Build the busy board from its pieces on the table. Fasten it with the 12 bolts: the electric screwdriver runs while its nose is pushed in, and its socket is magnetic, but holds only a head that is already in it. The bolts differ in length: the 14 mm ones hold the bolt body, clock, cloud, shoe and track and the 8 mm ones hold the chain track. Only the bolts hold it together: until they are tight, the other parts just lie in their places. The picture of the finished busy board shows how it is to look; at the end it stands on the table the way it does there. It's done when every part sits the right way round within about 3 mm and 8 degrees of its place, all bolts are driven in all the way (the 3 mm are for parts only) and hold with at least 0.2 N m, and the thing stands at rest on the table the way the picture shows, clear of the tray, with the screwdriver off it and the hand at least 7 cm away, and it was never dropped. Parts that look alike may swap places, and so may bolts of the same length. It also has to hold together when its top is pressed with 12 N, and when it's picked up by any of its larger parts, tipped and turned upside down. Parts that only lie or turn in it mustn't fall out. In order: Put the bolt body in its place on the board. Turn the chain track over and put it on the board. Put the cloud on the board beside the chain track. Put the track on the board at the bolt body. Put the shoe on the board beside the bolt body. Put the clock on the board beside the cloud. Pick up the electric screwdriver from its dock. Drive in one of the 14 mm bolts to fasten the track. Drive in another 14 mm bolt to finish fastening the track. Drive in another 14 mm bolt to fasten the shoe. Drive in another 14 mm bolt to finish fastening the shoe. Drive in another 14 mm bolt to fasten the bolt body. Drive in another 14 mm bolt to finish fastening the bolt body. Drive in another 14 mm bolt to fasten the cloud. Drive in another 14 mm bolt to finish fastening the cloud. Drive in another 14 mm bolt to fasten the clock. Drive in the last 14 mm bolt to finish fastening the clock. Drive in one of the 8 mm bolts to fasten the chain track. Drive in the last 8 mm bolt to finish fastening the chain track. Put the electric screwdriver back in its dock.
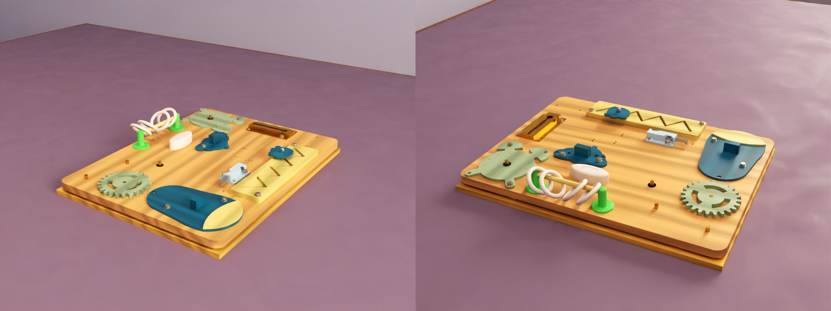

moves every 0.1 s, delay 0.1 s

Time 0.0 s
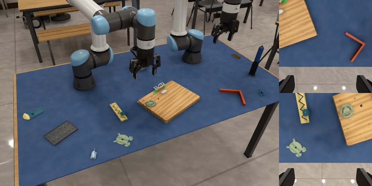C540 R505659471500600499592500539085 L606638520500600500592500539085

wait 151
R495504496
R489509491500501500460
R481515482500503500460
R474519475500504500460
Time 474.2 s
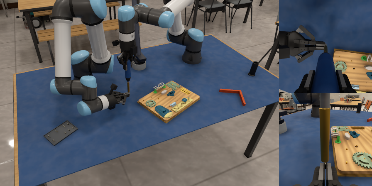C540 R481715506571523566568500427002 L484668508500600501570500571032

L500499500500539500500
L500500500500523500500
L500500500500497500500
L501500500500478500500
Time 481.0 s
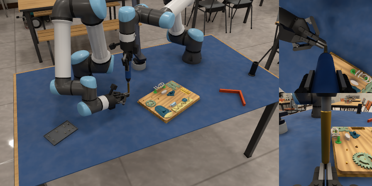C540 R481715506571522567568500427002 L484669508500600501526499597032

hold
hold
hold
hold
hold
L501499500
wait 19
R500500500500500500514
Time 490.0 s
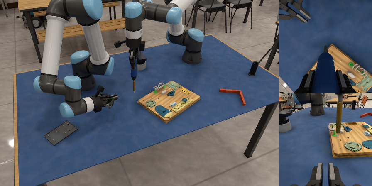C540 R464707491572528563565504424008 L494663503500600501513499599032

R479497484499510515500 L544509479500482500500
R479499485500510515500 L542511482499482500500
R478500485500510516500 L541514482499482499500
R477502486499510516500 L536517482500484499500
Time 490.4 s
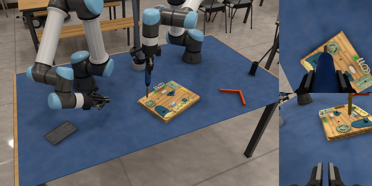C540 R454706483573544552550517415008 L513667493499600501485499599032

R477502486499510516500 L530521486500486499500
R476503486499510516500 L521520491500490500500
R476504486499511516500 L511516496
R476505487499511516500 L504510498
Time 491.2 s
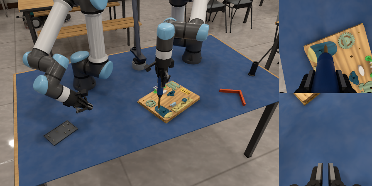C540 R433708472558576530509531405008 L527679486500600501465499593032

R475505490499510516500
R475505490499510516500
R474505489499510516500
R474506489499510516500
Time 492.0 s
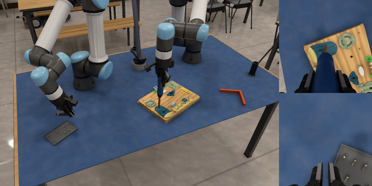C540 R410713463524596516466524409008 L527679486500600501464499593032

R476507488499510516500
R476509488499510516500
R476510488499510516500
R477512489499509516500
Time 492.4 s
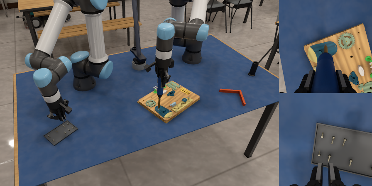C540 R399716458504599513447513416008 L527679486500600501464499593032

R479512490499508514500
R485513493499506510500
R492513495499503506500
R497511497500501503500
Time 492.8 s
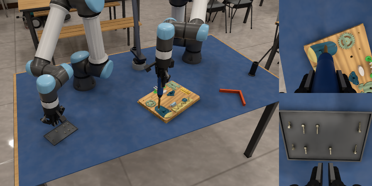C540 R390721454487598513436501423008 L527679486500600501464499593032

R499508498
hold
hold
R500500500
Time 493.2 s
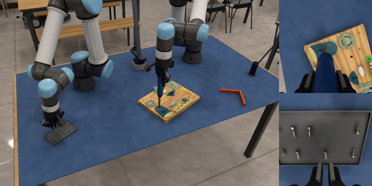C540 R389724453484598513435500424008 L527679486500600501464499593032

hold
hold
hold
hold
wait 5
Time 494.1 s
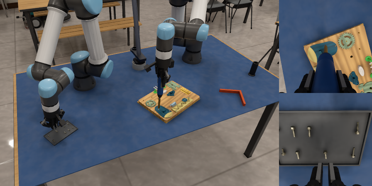C540 R389724453484598513435500424008 L527679486500600501464499593032

hold
hold
hold
hold
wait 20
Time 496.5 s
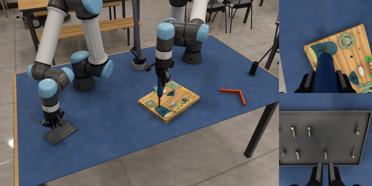C540 R389724453484598513435500424008 L527679486500600501464499593032

hold
hold
hold
hold
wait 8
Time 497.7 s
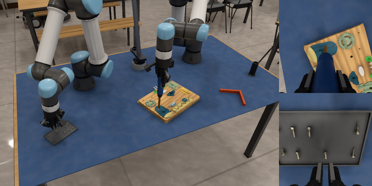C540 R389724453484598513435500424008 L527679486500600501464499593032

hold
hold
hold
hold
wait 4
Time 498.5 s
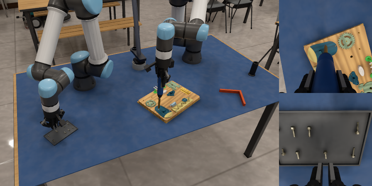C540 R389724453484598513435500424008 L527679486500600501464499593032

hold
hold
hold
hold
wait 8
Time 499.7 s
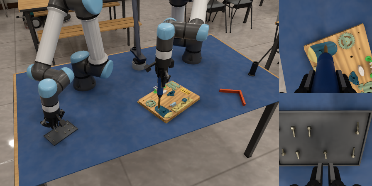C540 R389724453484598513435500424008 L527679486500600501464499593032

hold
hold
hold
hold
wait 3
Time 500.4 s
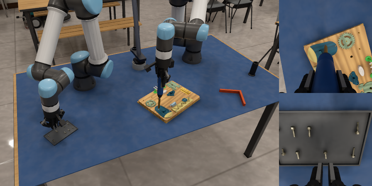C540 R389724453484598513435500424008 L527679486500600501464499593032

hold
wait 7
L499500500
L499501499
L499503498
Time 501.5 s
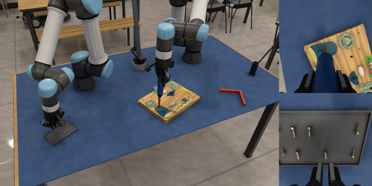C540 R389724453484598513435500424008 L527679486500600501464499593032

L500503499
L500503500
L500503500
L500503500
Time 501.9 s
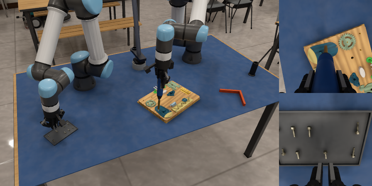C540 R389724453484598513435500424008 L527681486500600500464499593032

L500503500
L500503500
L500503500
L500503500
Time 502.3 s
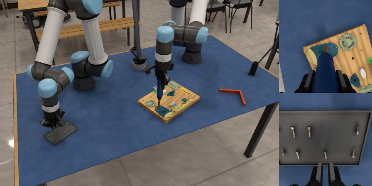C540 R389724453484598513435500424008 L527683486500600501464499593032

L500503500
L500503500
L500504500
L500505500
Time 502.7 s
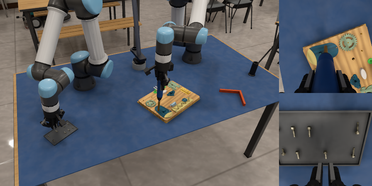C540 R389724453484598513435500424008 L527684486500600501464499593032

L500506500
L500506500
hold
hold
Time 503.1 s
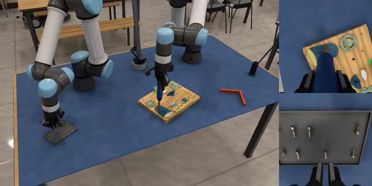C540 R389724453484598513435500424008 L527685486500600501464499593032

hold
hold
hold
L500505500
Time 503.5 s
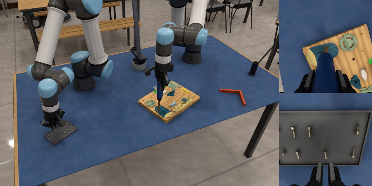C540 R389724453484598513435500424008 L527685486500600501464499593032

hold
R500501500 L500505500
R500504499 L500505501
R500507499
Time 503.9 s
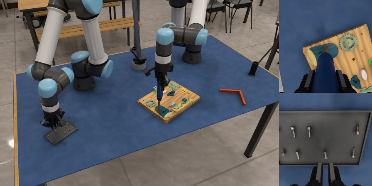C540 R389725453484598513435500424008 L527685486500600501464499593032

R500508500 L500505500
R500508500 L500506500
R500507500
R500504500
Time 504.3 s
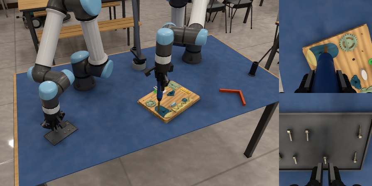C540 R389728453484598513435500424008 L527685486500600501464499593032

R501502500
R501501501
R500501501
L500506500
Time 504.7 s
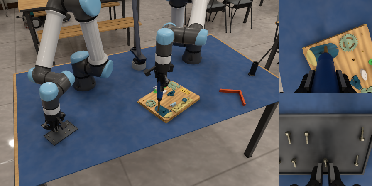C540 R389729453484598513435500424008 L527685486500600501464499593032

hold
R500500500500500500503
R500500500500500500503
R500500500500500500503
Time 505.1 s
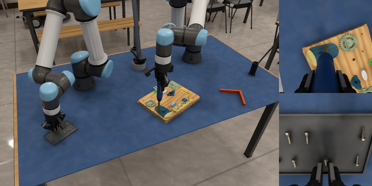C540 R389729453484598513435500424011 L527685486500600501464499593032

R500501500500500500496
R500502500
hold
L500505501
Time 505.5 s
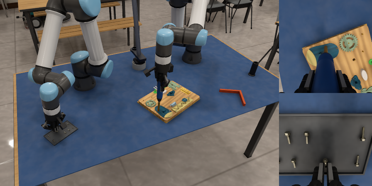C540 R389729453484598513435500424004 L527686486500600501464499593032

hold
L500506500
hold
hold
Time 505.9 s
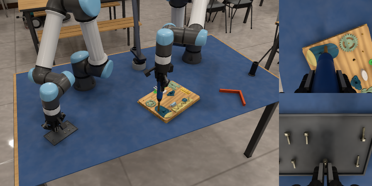C540 R389730453484598513435500424004 L526686486500600501464499593032

hold
R500500500500500500495
hold
hold
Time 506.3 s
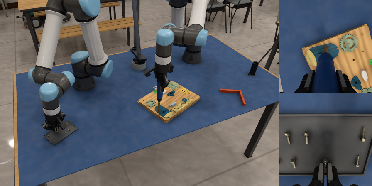C540 R389729453484598513435500424002 L527686486500600501464499593032

hold
L500506500
L500506501499501500500
hold
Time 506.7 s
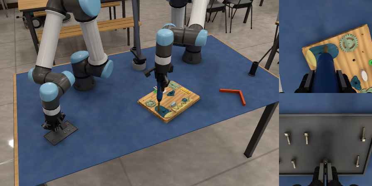C540 R389729453484598513435500424002 L527686486500600501463499593032

hold
hold
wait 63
L500505500
R499494501 L500500501
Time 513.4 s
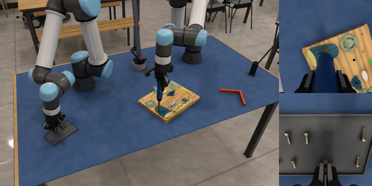C540 R389730453484598513435500424002 L526686486500600500464500593032

R500487502 L500491501
R509483506500497496500 L499478501
R520483511501494492500 L497464500
R527487514501491488500 L487459505
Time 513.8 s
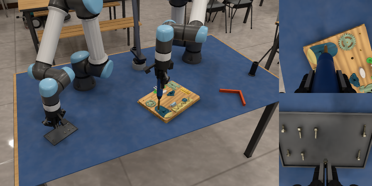C540 R392724455488598512437502422002 L526680486500600500464500593032

R529491515501489486500 L476463512
R530494515501489485500 L467470517
R531495515501489484500 L463477519
R532496514501488484500 L460483520
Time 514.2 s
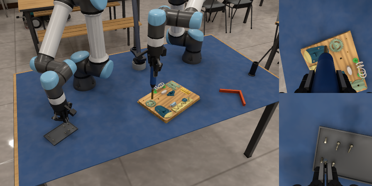C540 R405720461505599513452514413002 L515665492500600500464500593032

R532495512501488484500 L457486521
R532496512501489484500 L456490522
R533496513501489484500 L456493523
R533496513501488484500 L461500520
